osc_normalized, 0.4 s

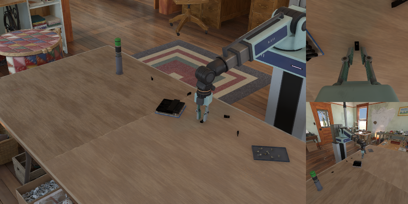R 575 -77 32, 0 -1 -100, -31 95 -1, 22. Base. Camera 1781 977 1040, -56 -66 -50, -76 65 -1

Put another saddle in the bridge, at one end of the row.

[-0.001, -0.001, -0.012, 0.000, 0.000, 0.000, 0.55, 0.000, 0.000, 0.000]
